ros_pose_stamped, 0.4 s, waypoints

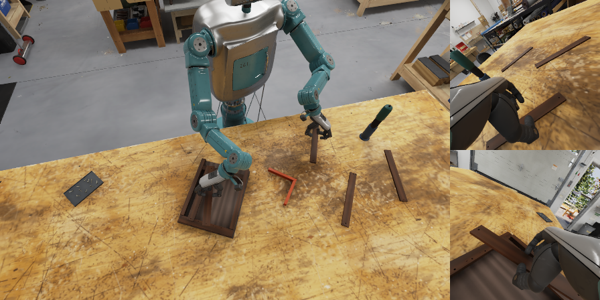R 553 -490 81, 20 -23 -95, -57 -82 8, 13, tips 17 27 107, 18 66 107, 7 45 63. L 574 78 72, 7 -19 -98, -74 -67 8, 20, tips 17 -22 107, 17 -71 107, 6 -43 74. Base. Camera 894 -604 961, -47 27 -84, 54 84 -3
right_pose: {position: {x: 0.5530, y: -0.4897, z: 0.0814}, orientation: {x: 0.944, y: -0.293, z: 0.128, w: 0.081}}
right_gripper: {position: 0.0134}
right_thumb: {thumb_x: 0.0172, thumb_y: 0.0272, thumb_z: 0.1067}
right_index: {index_x: 0.0178, index_y: 0.0661, index_z: 0.1073}
right_middle: {middle_x: 0.0065, middle_y: 0.0451, middle_z: 0.0626}
left_pose: {position: {x: 0.5741, y: 0.0778, z: 0.0715}, orientation: {x: 0.910, y: -0.402, z: 0.072, w: 0.073}}
left_gripper: {position: 0.0196}
left_thumb: {thumb_x: 0.0167, thumb_y: -0.0225, thumb_z: 0.1066}
left_index: {index_x: 0.0169, index_y: -0.0711, index_z: 0.1073}
left_middle: {middle_x: 0.0065, middle_y: -0.0432, middle_z: 0.0737}
base: {forward: 0.0000, left: 0.0000, turn_left: 0.000}

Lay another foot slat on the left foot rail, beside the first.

right_pose: {position: {x: 0.5247, y: -0.4895, z: 0.0563}, orientation: {x: 0.911, y: -0.393, z: 0.062, w: 0.110}}
right_gripper: {position: 0.0000}
right_thumb: {thumb_x: 0.0180, thumb_y: 0.0338, thumb_z: 0.1041}
right_index: {index_x: 0.0188, index_y: 0.0590, index_z: 0.1043}
right_middle: {middle_x: 0.0066, middle_y: 0.0443, middle_z: 0.0632}
left_pose: {position: {x: 0.5740, y: 0.0779, z: 0.0711}, orientation: {x: 0.910, y: -0.402, z: 0.072, w: 0.073}}
left_gripper: {position: 0.0197}
left_thumb: {thumb_x: 0.0168, thumb_y: -0.0226, thumb_z: 0.1066}
left_index: {index_x: 0.0165, index_y: -0.0709, index_z: 0.1072}
left_middle: {middle_x: 0.0065, middle_y: -0.0432, middle_z: 0.0738}
base: {forward: -0.0001, left: -0.0002, turn_left: 0.000}
